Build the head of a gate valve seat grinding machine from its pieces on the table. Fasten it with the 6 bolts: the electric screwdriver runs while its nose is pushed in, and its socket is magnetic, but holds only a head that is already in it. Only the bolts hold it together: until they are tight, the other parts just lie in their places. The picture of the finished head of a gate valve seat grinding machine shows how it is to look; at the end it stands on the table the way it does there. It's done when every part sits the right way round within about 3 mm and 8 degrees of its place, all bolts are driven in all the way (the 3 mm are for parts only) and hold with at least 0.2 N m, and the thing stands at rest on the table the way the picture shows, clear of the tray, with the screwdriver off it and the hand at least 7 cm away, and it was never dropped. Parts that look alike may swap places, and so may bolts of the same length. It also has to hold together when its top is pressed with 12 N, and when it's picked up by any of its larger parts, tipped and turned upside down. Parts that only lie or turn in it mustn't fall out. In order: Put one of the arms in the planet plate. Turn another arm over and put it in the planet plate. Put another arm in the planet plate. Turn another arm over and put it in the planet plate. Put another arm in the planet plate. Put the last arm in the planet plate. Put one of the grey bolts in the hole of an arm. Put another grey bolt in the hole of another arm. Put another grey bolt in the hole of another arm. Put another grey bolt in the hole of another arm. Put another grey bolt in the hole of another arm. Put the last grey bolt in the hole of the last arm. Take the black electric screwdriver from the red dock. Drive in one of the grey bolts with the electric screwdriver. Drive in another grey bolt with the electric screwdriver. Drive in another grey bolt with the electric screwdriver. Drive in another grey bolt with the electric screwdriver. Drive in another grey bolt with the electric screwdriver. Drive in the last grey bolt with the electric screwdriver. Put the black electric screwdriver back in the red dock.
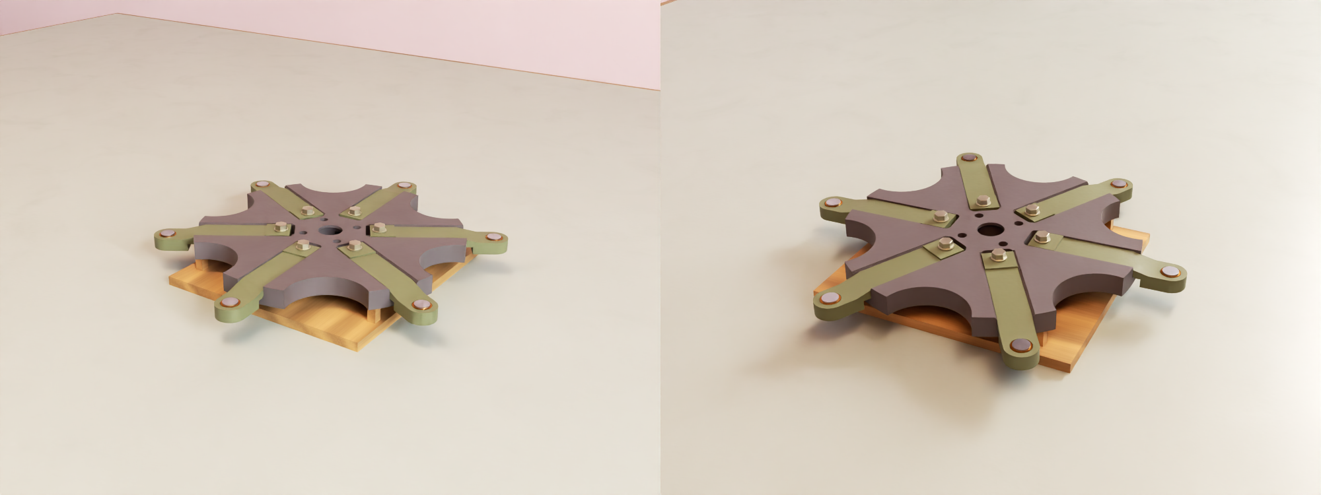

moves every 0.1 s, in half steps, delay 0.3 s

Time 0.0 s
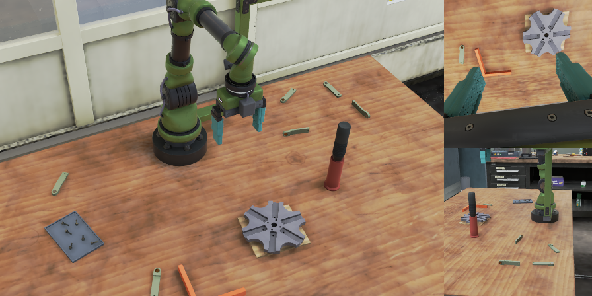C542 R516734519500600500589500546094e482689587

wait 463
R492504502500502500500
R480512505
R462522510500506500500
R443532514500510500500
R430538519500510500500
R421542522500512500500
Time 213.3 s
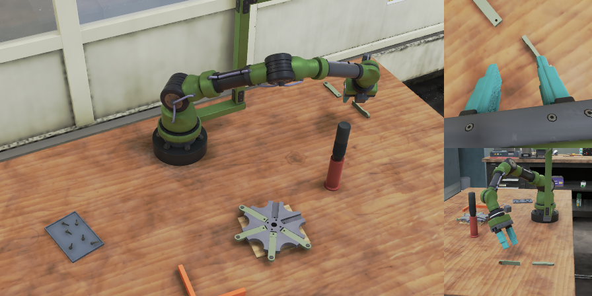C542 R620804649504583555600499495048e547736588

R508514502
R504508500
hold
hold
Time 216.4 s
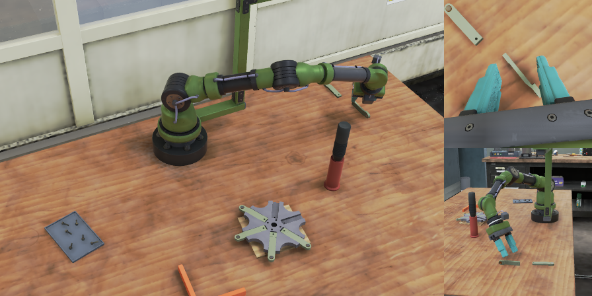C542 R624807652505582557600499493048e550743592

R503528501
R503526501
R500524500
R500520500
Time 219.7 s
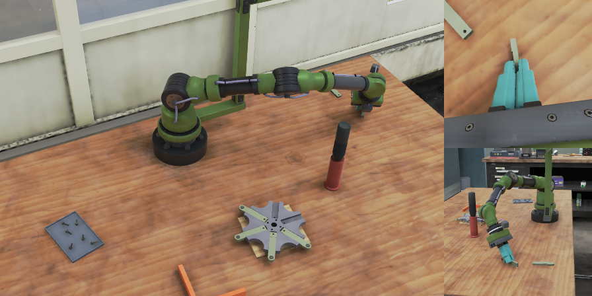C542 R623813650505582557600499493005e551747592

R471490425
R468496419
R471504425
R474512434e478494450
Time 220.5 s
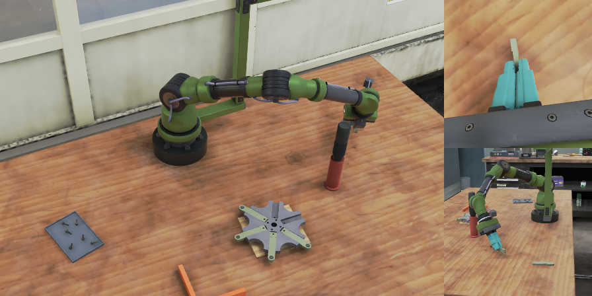C542 R613812624505582557600499493005e541737570

R499514494
R498514497498500501529
R499512498
R500506500500500500500
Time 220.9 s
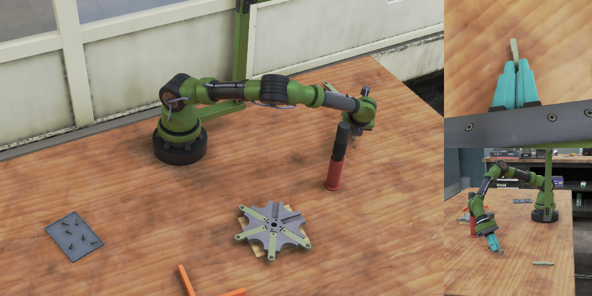C542 R612816621505582557600499493005e541738568

hold
hold
hold
hold
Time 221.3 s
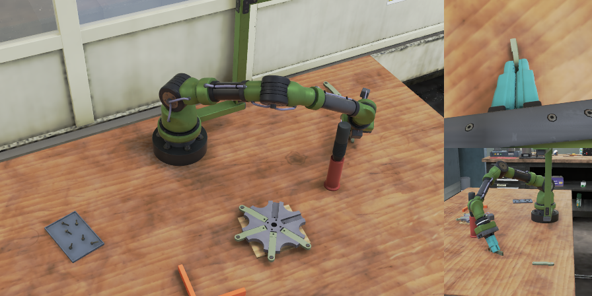C542 R611817621504582557600500493016e541738567

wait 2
R500492500
R500482500
R500468500
R500456500
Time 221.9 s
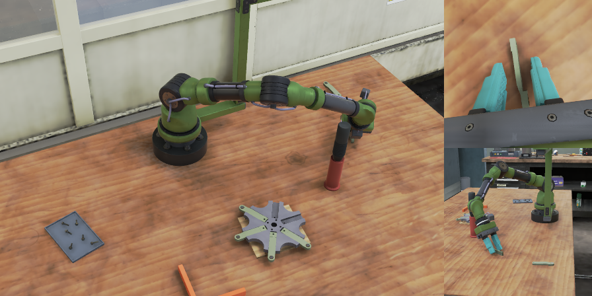C542 R612817621504582557600500493034e541738568

R500458500
R498470501
R498484501
R500494500
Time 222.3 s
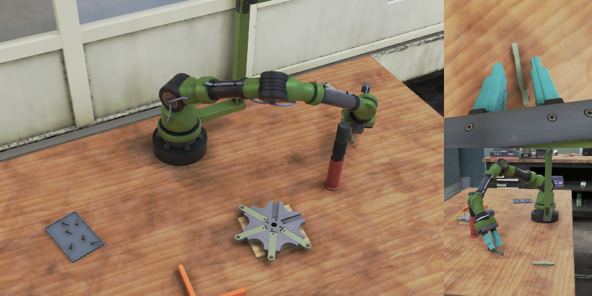C542 R612810621504582557600500493034e539733568

hold
hold
hold
hold
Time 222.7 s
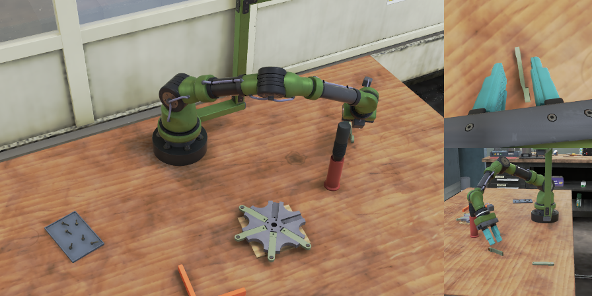C542 R611807621504582557600500493034e539732568

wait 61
R500500500496500500506
R502498499487500501500
R501498497476500502500
R499500494461500504500
R499498494449500504500
R500498493445500504500e507476581
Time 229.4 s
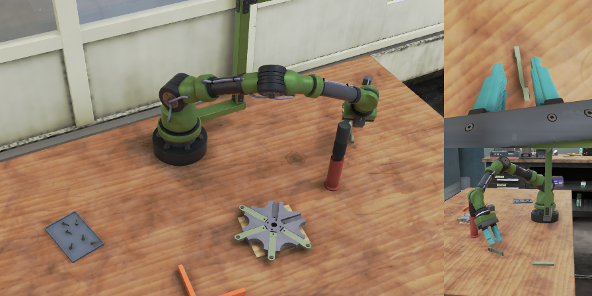C542 R612807621504587549600500493040e539730573

R501500490449502504500
R500504493458502503500
R501506497471500503500
R499512498487500501500
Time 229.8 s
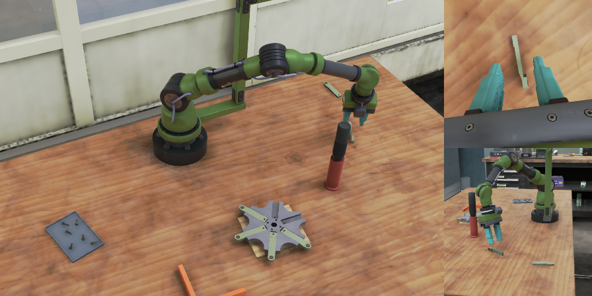C542 R611806619501599513600500492040e541725589

R499512498
R500508500
hold
hold
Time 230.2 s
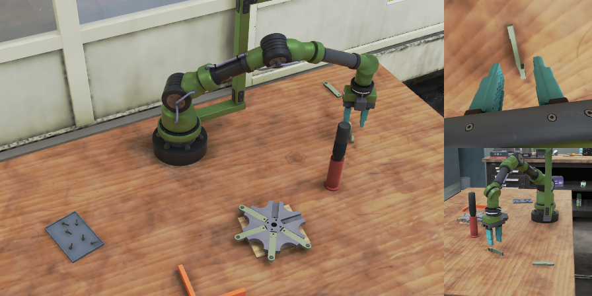C542 R611808618500600500600500492040e542725595

hold
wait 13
R504508500
R510518501e511520496
R514526504
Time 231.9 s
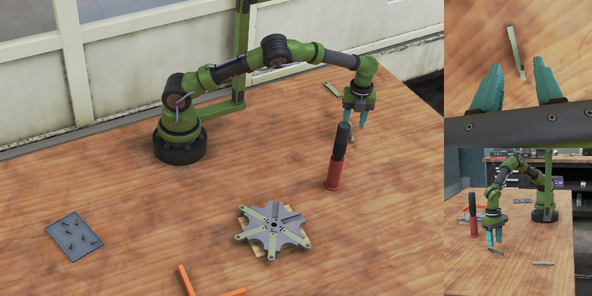C542 R612809619500600500600500492040e542725595

R515526503e515530498
R511526503
R506522499
R506514499
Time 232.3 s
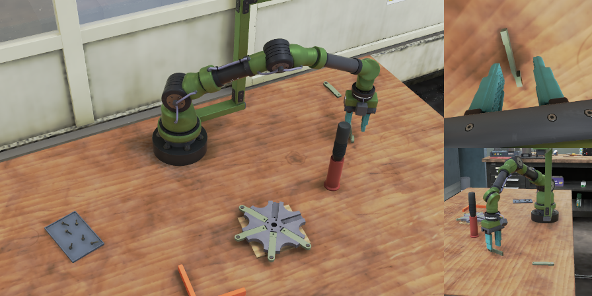C542 R614813619500600500600500492040e545731595

R509506499
R509500499
R509498499
R509498499
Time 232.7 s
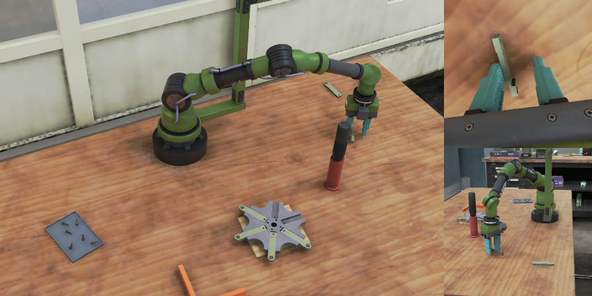C542 R616817619500600500600500492040e546734595

R509498499
R508498498
R506496499
R499490498500496500500
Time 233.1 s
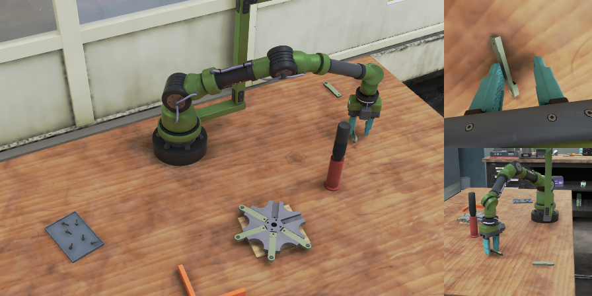C542 R618816619500600500600500492040e547735596

R490484499500490500500
R485482497499488498500
R483484498500490500500
R487488498500494500500
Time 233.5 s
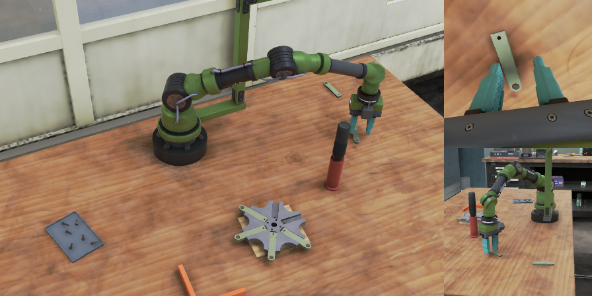C542 R617814619500600500600500497040e547734595

hold
hold
hold
hold
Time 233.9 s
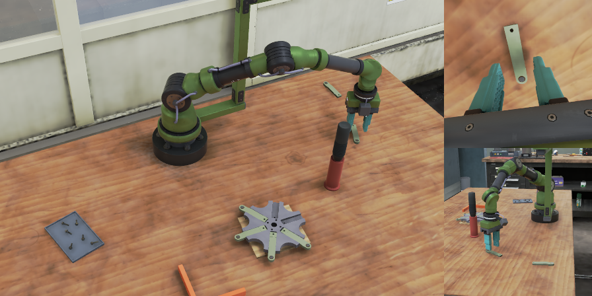C542 R615812618501600500600499500040e545730594

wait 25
R500502496500500500489
R500506488
R500510477
R500514468
R499518466
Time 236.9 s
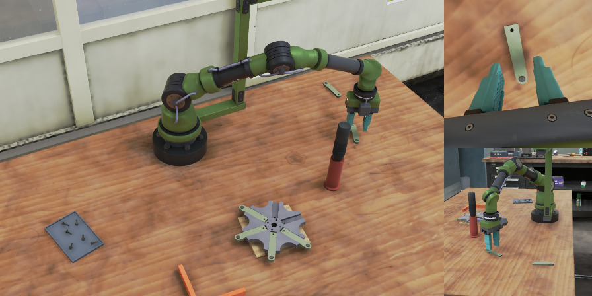C542 R615812618501600500600499500040e545730593

R500520477
R502520487
R501518495
R499516498
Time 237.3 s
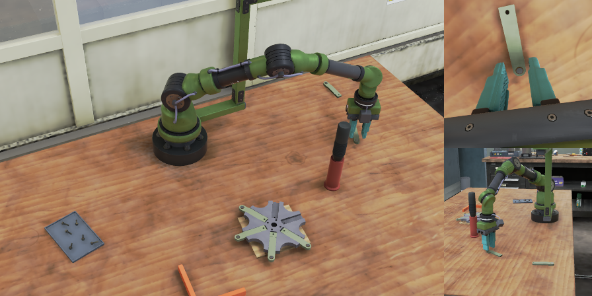C542 R615815611500600500600500500029e545731590

hold
hold
R501500502500500500471
hold
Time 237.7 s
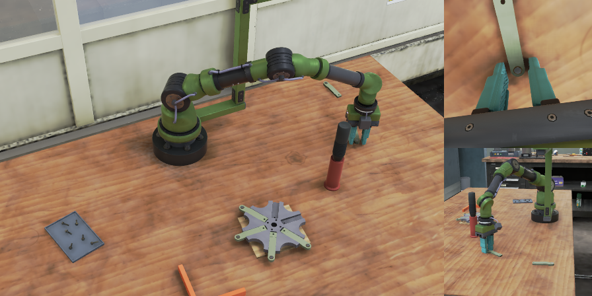C542 R615819610500600500600500500029e546733590

R500500500
hold
hold
hold
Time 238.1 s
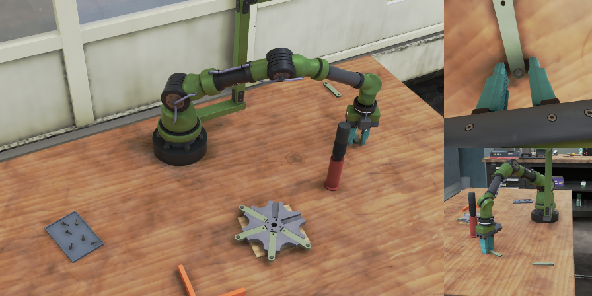C542 R615819610500600500600500500025e546733590

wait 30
R500492500
R500480500
R494470497500496500500
R480466493500490500500e483472482
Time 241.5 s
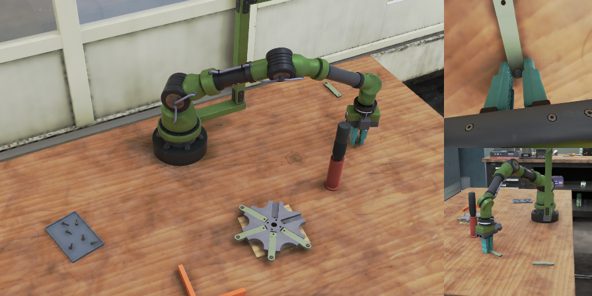C542 R615819610500600500600500500017e545733590

R462468485500480500500
R441472474500470500500
R427472466501464502500
R419472463501458502500
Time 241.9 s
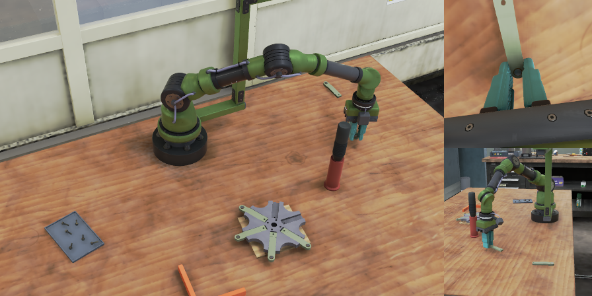C542 R611812609501600499600499508017e541726586

R416474458501454502500
R415478452499452503500
R417482444499450503500
R420486440501446502500e430462462
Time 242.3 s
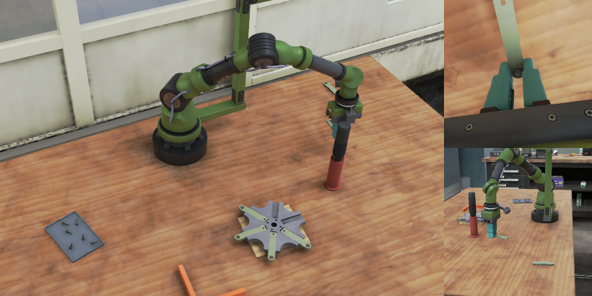C542 R594806601501600500592499538017e528713578

R422490436501446502500
R426494432500446500500
R432498426500444500500
R441502416499442503500
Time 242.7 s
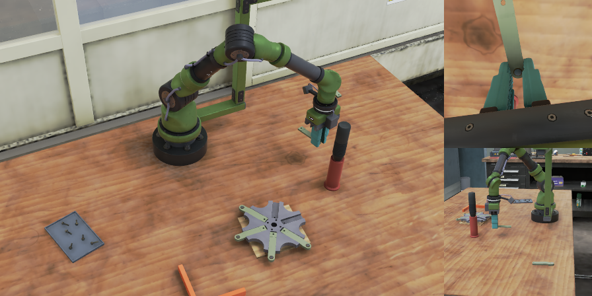C542 R576803588500600500571500570017e513704571

R454504409499440503500e453502458
R469504405500440500500
R485504402500442500500
R504506403500446500500
